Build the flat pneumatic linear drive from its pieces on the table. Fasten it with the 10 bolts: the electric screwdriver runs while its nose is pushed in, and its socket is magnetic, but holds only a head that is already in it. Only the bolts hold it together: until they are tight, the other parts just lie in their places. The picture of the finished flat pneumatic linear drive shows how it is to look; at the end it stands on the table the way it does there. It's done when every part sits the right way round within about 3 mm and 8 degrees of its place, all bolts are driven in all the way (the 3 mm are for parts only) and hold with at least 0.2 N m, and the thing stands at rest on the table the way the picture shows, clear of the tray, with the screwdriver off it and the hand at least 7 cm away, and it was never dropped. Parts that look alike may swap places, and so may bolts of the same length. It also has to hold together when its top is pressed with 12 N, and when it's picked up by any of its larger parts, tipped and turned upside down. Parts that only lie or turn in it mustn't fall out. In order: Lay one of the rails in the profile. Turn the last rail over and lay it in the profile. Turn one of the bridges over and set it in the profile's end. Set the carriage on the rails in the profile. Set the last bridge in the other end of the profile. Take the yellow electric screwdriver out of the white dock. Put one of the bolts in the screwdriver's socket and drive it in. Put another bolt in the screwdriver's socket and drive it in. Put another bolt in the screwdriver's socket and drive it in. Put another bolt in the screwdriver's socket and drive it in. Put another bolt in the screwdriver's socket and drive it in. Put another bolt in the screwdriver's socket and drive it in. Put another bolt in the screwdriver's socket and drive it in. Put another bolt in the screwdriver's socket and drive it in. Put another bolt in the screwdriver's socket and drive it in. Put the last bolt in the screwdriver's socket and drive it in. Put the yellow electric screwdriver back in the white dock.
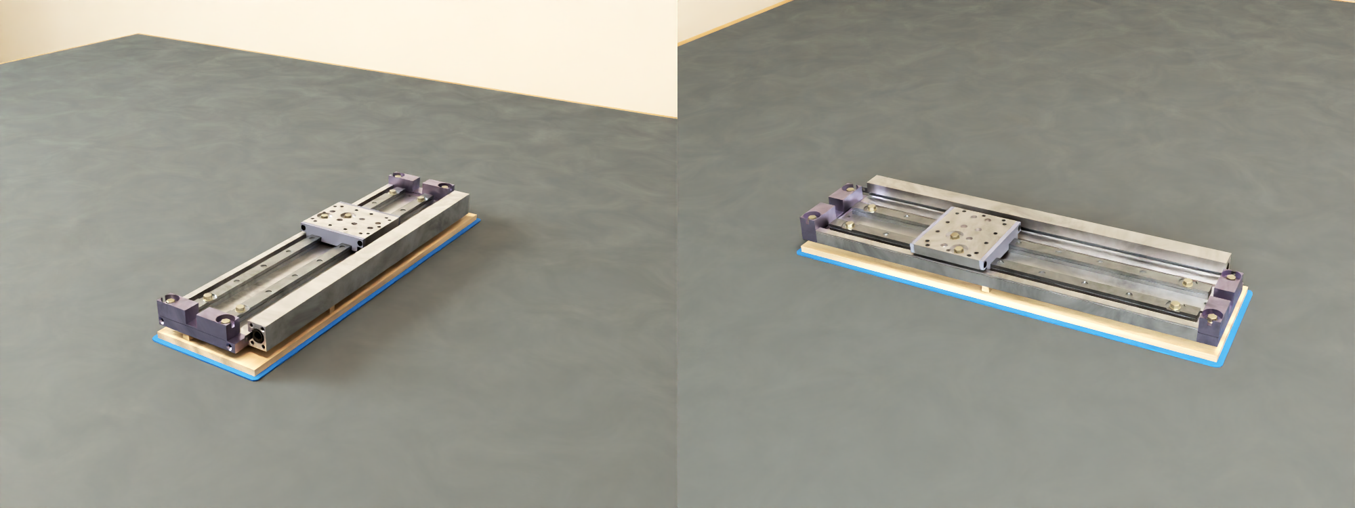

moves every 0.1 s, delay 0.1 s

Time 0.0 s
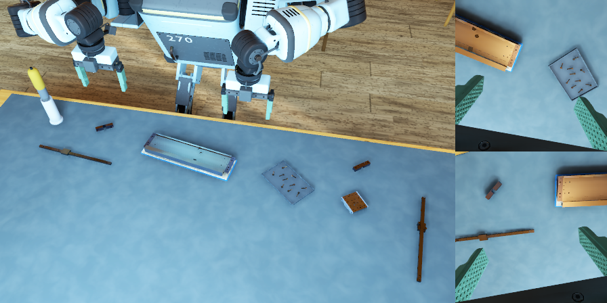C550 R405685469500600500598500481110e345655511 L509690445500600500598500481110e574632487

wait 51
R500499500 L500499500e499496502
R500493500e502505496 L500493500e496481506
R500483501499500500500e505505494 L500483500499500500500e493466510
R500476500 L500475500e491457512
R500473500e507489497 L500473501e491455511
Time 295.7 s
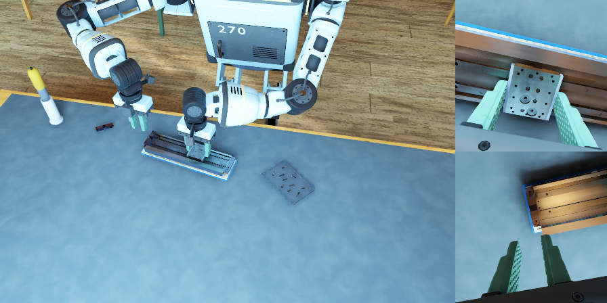C550 R423726466500600499594500465025e375665526 L471744455499600501407499537056e548693466

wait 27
L501502500
L501500500499500499500
L500499500
L500498500498500500500
hold
hold
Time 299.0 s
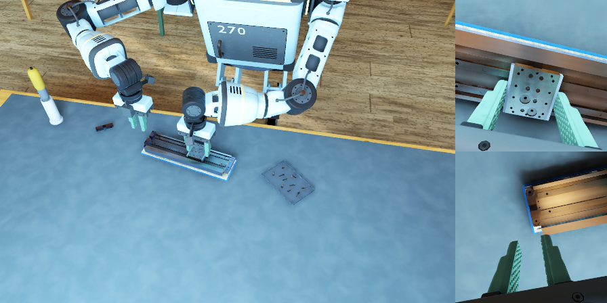C550 R423726466500600499594500465025e375665526 L471743455499600498407500537056e548693466

L500500501
L500500502
L501501502
L501501501500500500500
hold
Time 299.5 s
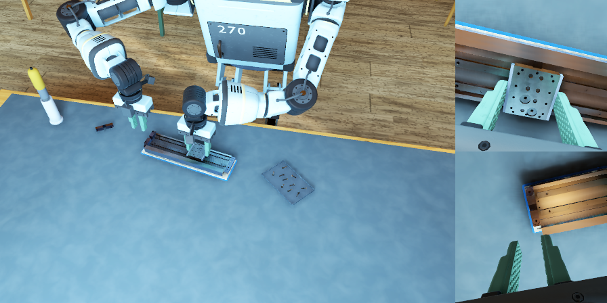C550 R423726466500600499594500465025e375665526 L471743455499600498407500537056e548693466

L500501500
hold
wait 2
L500500501
hold
L501500502
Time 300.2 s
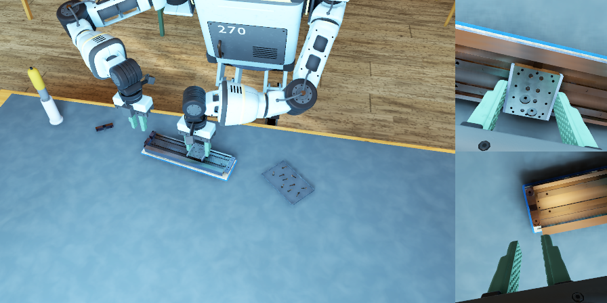C550 R423726466500600499594500465025e375665526 L471743455499600498407500537056e548693466

hold
L502501501
L502501500
L501501500
L500501500
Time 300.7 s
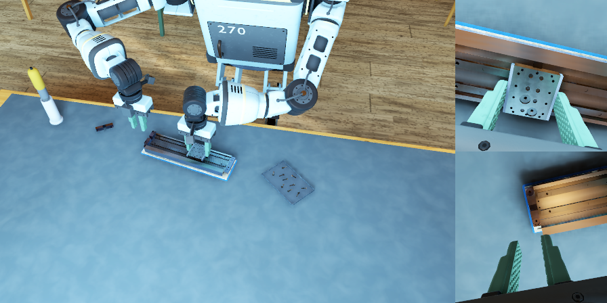C550 R423726466500600499594500465025e374665526 L471743455499600498407499537056e548693466

L499501501
L499502501
L500503500
L500504500
hold
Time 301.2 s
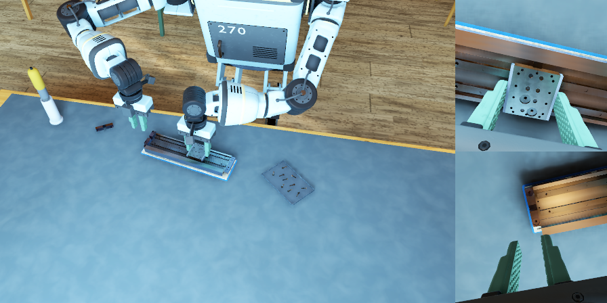C550 R423726466500600499594500465025e375665526 L471744455499600498407500537056e548693466

hold
hold
L500503500
hold
hold
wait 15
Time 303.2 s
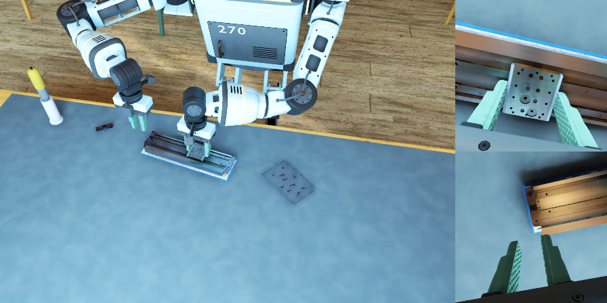C550 R423726466500600499594500465025e375665526 L471744455499600498407499537056e548693466

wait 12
L500501500499499500500
L500500500498499500500
L500499500498500500500
L499497500498500500500
L499497501498500501500
L500499501
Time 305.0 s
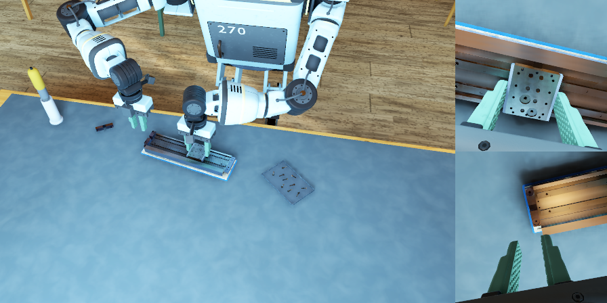C550 R423726466500600499594500465025e375665526 L470743455499600495407501536056e548693466

L501501501
L501501502
hold
L499501501
hold
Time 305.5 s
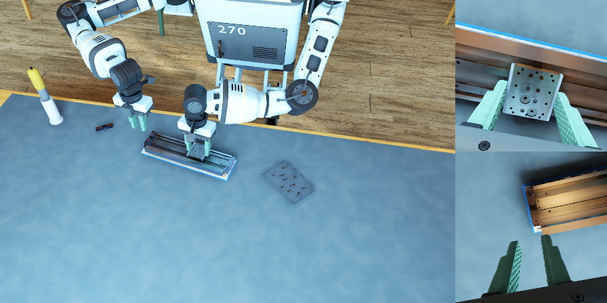C550 R423726466500600499594500465025e375665526 L471743455498600494407500537056e548693466

hold
L500500500
L501500500
L502501500
hold
L501501501
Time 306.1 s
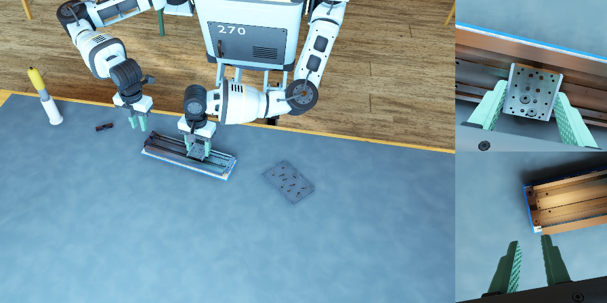C550 R423726466500600499594500465025e374665526 L471744455498600494407500537056e549693466

L500500502
hold
L499501502
L498501501
hold
L499500500
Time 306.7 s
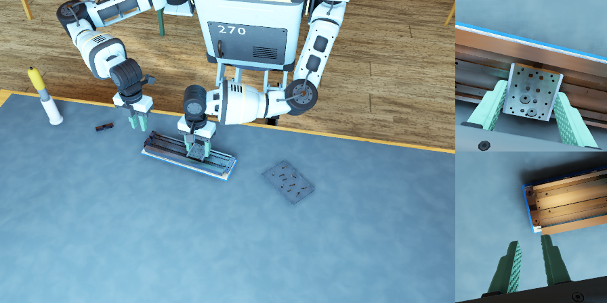C550 R423726466500600499594500465025e375665526 L470744455498600494407501537056e548693466

L500500500
hold
L500502500
hold
hold
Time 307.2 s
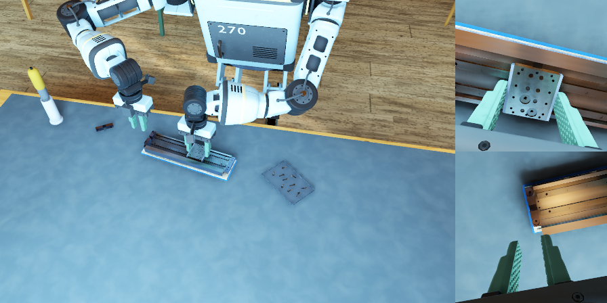C550 R423726466500600499594500465025e375665526 L470744455498600495407500537056e548694466

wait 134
L500501500500500500515
L500501500500500500513
hold
hold
R499500501500502500540 L500499500
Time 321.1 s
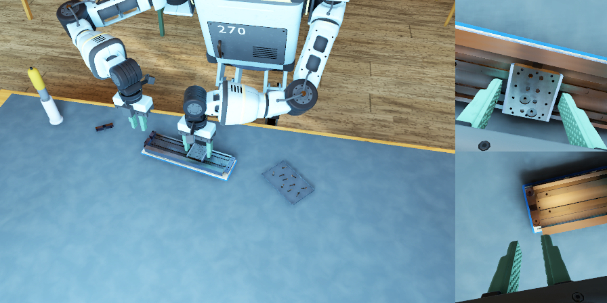C550 R423726466500600499594500465025e375665526 L470745455498600495407500537069e548694466

R497501502500505500540 L500497500
R493502504500511500540 L500492501
R489503506500518500530 L500487501
R486505509500526500500 L500482500
R483507512500533499500 L500478500
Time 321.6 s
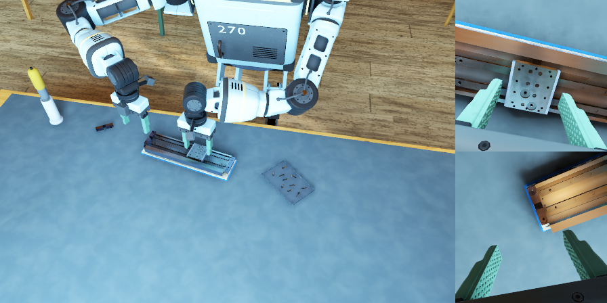C550 R420727468500600499584500446077e373665529 L470740455498600495407500537069e548692465

R480509514500538499500 L500476500
R478508514500540500500 L500478500
R477508514500541500500 L500484500
R476508514500542500500 L500488499
R475508514500542500500 L500492500
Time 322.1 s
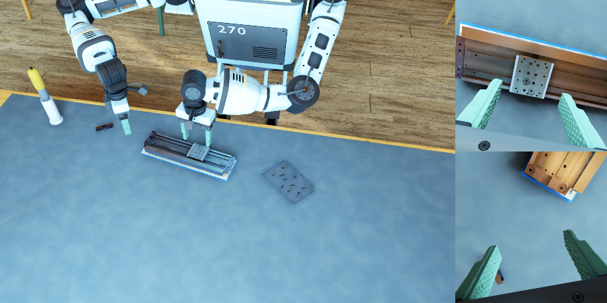C550 R407732476500600499519499402077e370663542 L471729455498600494407500537069e548687463

R475508514501542500500
R475508514501542499500 L500499500e501496498
R475506514500542500500
R476506515500541500500
R478508516500541500500
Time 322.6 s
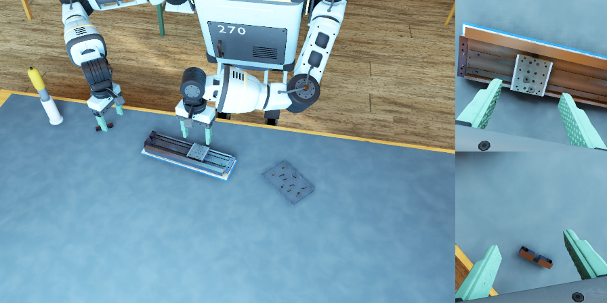C550 R393736483500600500444500417077e368660553 L471728455498600495407500537069e548686462

R479510514500538500500
R482512511500532500500
R486513509500525500500
R490512507500518500500
R494510504500511500500
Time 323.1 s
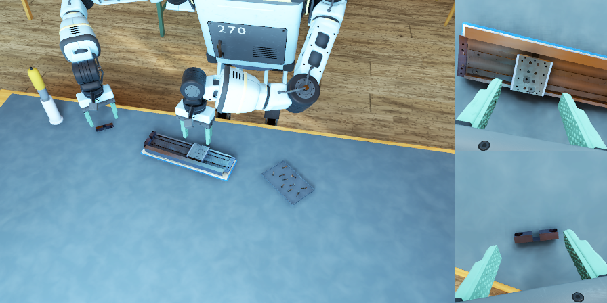C550 R385741488500600500410500456077e368658558 L471728455498600495407500537069e548686462

R497507501500505500500
R499505500
R500502500
hold
hold
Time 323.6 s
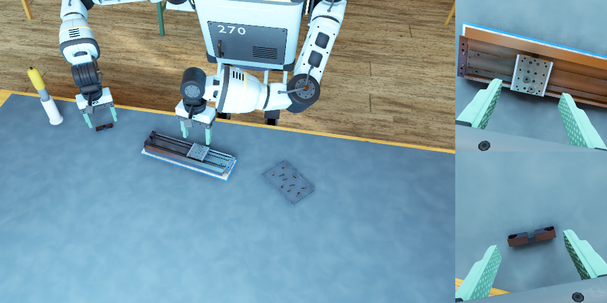C550 R384744489500600500407500463077e368659558 L471728455498600495407500537069e548686462

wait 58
R500501500
R500503499
R500505498
R499508498
R499510499
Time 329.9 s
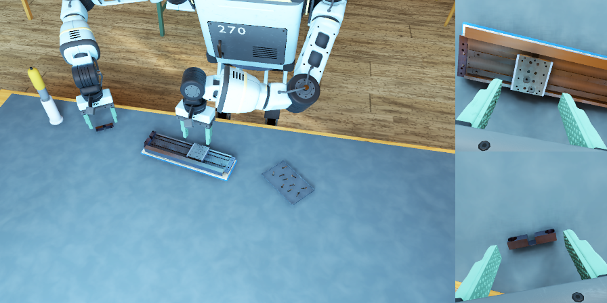C550 R384745488500600500407500463077e368659557 L471728455498600495407500537069e548686462

R500510499
R500509499
R500506500
R500503500
R500501500499500500500
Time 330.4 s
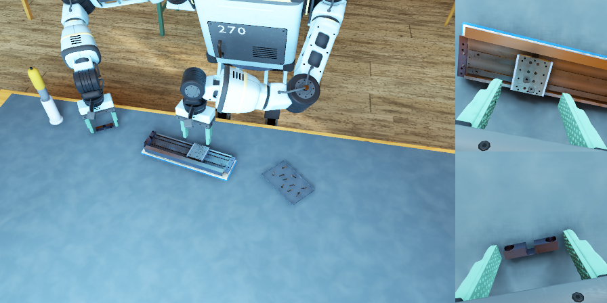C550 R383750488500600500407500463077e368661556 L471728455498600495407500537069e548686462

hold
hold
R500500500500500500460
R500500500500500500460
R500500500500500500460
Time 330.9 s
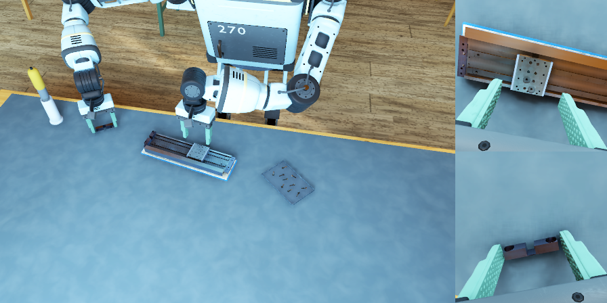C550 R383750488500600499407500463062e368661556 L471728455498600495407500537069e548686462

R500500500500500500490
R500500500500500500490
R500500500500500500490
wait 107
R500499500
R500495500
R502490500
R506486498499498499500
R512484495497496497500
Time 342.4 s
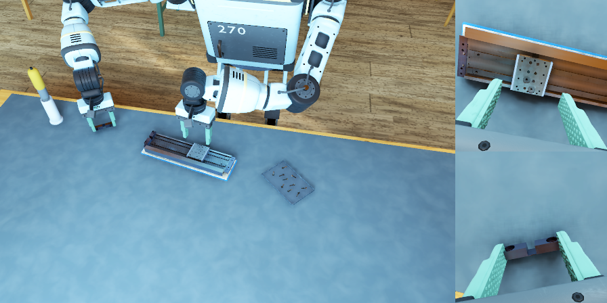C550 R384748488500600499407500463061e368660557 L471728455498600495407500537069e548686462

R521482491494493494500
R531483487491491492500
R539486483488488491500
R545488480486486490500
R549488478484485489500
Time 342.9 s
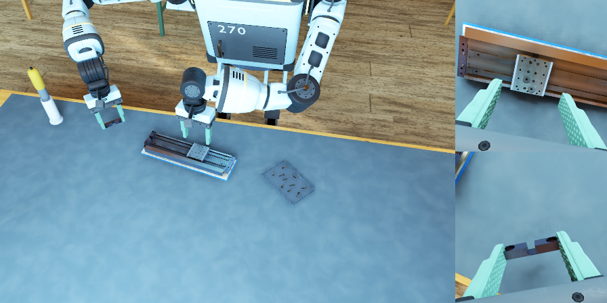C550 R400739482515598485415505447061e368658558 L471728455498600495407500537069e548686462

R551488477483485489500e500502492
R551488478483486490500
R551486479482486491500 L501499500499501501460
R552487480481487492500 L503497500499502503460
R552486479480487492500 L506492499498503507466
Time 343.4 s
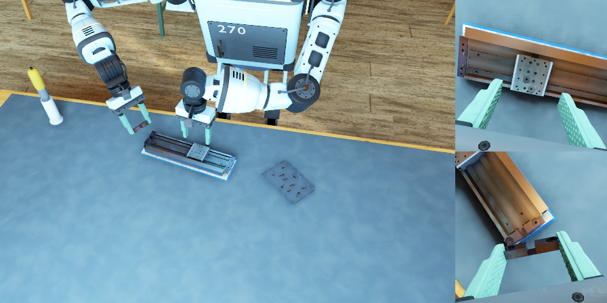C550 R427732470539585463434498425061e369662553 L471728455497600494407499538054e549686462

R552488478479488493500 L509485498496505511500
R551489478479489493500e504518479 L513479498494508516500
R550487480479490494500 L517473498493510520500
R548484480478490495500 L519471498492511522500
R546483480478491495500 L516474498491510521500
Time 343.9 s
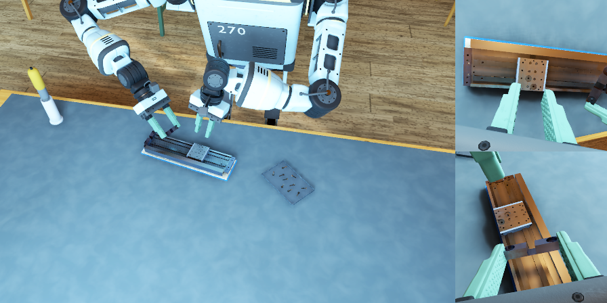C550 R452726461557563447448478418061e371670544 L476719454473595487414482549027e565689459

R541486482479493496500 L511482498492509517500
R535490485482495497500 L505491498494507513500
R528493488486496497500 L499499498496504509500
R519495492491497498500 L495505497498502505500
R511497495494499499500 L494508497499501502500
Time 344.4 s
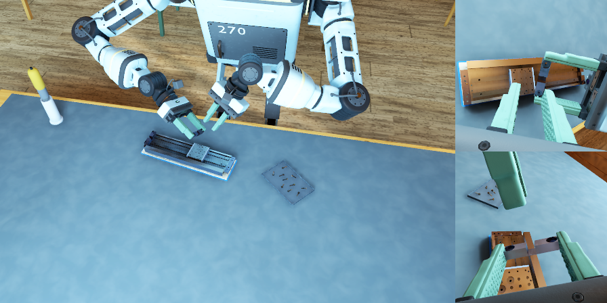C550 R475719452569537437456452424061e379688536 L481711453444581481430467564027e584693461

L494508499
L496505500
L498502500
L500501500
hold
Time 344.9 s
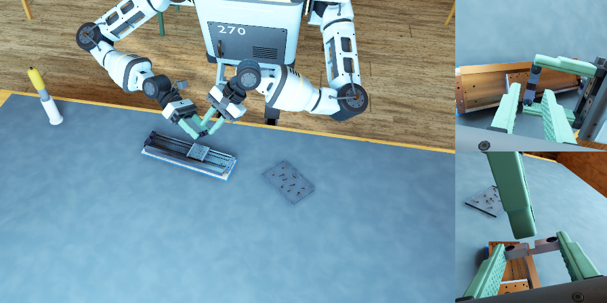C550 R476718451569534436456450426061e380690536 L479714453443580480431467564027e583694462

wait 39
L499501500
L498503500
L497505500
L495506499
L494506499
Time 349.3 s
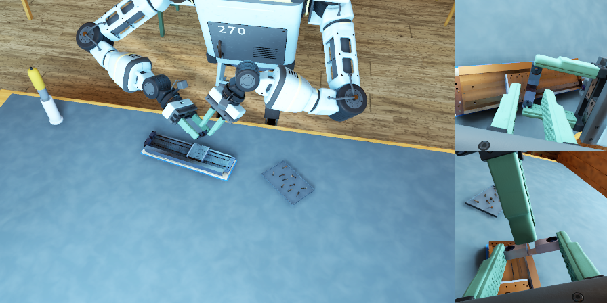C550 R476718451569534436456450426061e380690536 L478715452443580480431467564027e582695462

L494506499
L495506499
L497504500500500501500
L498502500
hold
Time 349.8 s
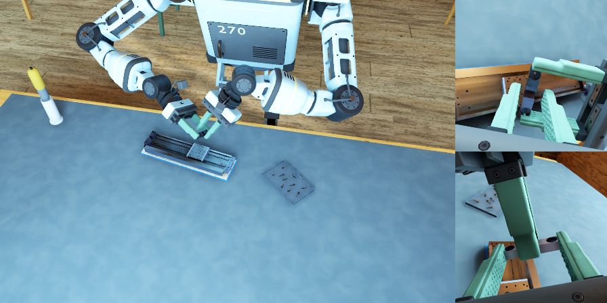C550 R476718451569534436456450426061e380690536 L475718452443580480431466564027e581696463

hold
L500500500500500500473
hold
hold
hold
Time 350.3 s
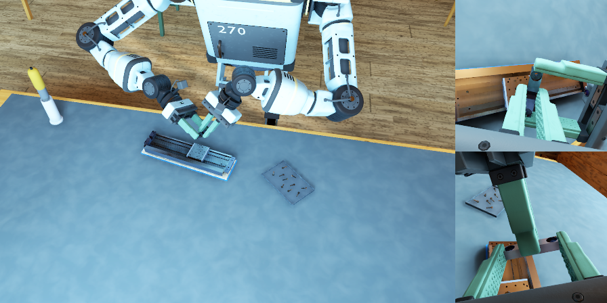C550 R476718451569534436456450426061e380690536 L475718452443580480431466564012e581696463

hold
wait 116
R501500499500499500515
hold
R501500500500500500500
hold
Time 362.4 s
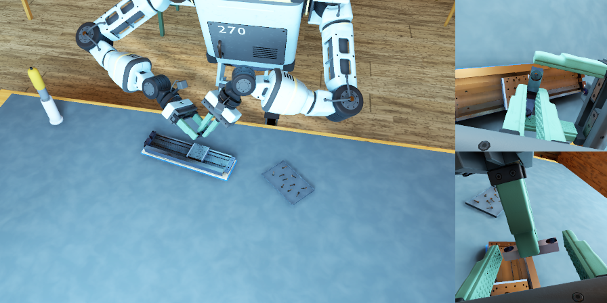C550 R476718451569534436456450425076e380690536 L475718452443580481431466564012e581696463

R500500501
R497499502e499500505
R494498505
R492496507502500499500e495494510
R490495509505500498500
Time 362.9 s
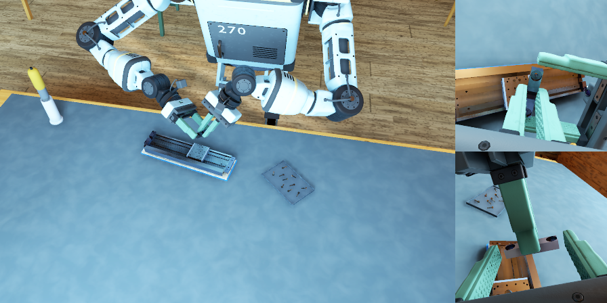C550 R475718452569534436456450425076e379689537 L475718452443580481431466564012e581696463

R488497511510500496500
R489500511516501494500 L501501499499501500500
R491504507523502492500 L503502497497502500500
R493508503528503491500 L506504496495504500500
R495510501534505491500 L510506493492507501500
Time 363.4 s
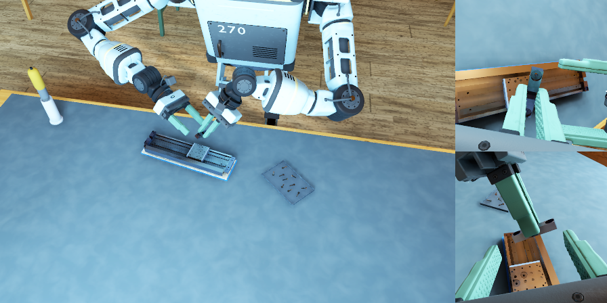C550 R469718457572544446450479416076e374676537 L476719451442579479433468567012e583696463

R496511501538506491500 L513508490488509501500
R497510501540507492500 L515509489486509501500
R497510501540509494500 L514509489487509502500
R496510501540511496500 L512507491489508501500
R496510501540512499500e508496475 L509505493492506501500
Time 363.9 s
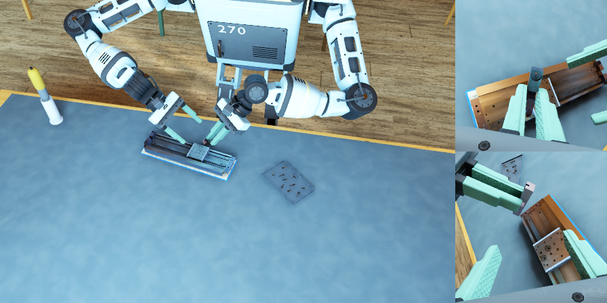C550 R467723457573562472441538428076e376675529 L482723447438573473444482581012e593696465

R495510502539513502500 L505503496496503500500
R494510501539513504500
R494510501537514507500 L500500500500500500500
R495509500535514509500
R495507500531513509500
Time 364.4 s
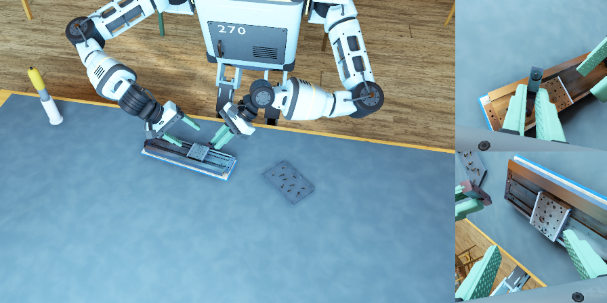C550 R464729458565575509425566492076e383674513 L485724445436571471448488585012e597696466

R496505500525510508500
R497504500517507506500
R499503500511505504500
R499501500505502503500
R500500501
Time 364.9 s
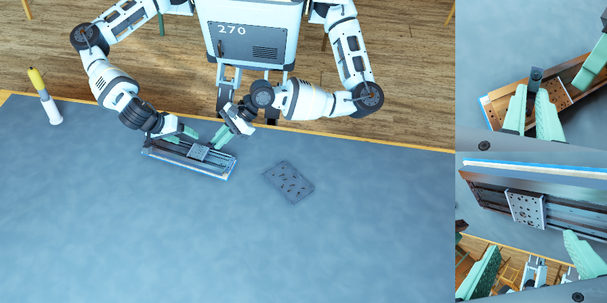C550 R463731458559576526420554525076e388673506 L485724445436571471448488585012e597696466

R500500501500500500500
hold
hold
hold
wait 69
L501501500501499499500
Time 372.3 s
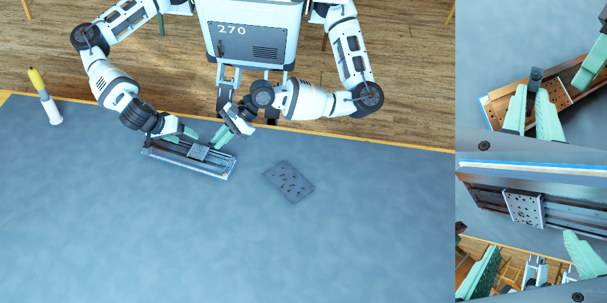C550 R462731458559577527419553526076e388673506 L485724445436571471448488585012e597696466

L502502500503498497500
L503503499506496495500
L505505499508494492500
L508508500511491489500
L510509500514488486500
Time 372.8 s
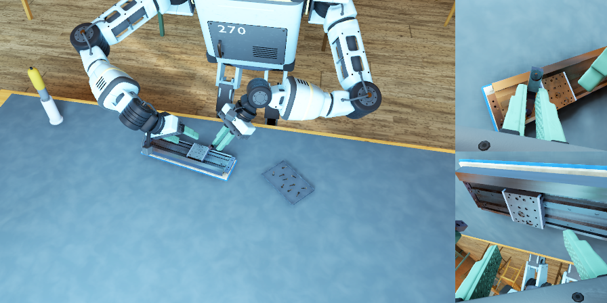C550 R462731458559577527419553526076e388673506 L487726445447581475439484578012e592694464

L512509499515485483500
L513508500515484481500
L512508501515483481500
L511508500513484481500
L510510499510486483500
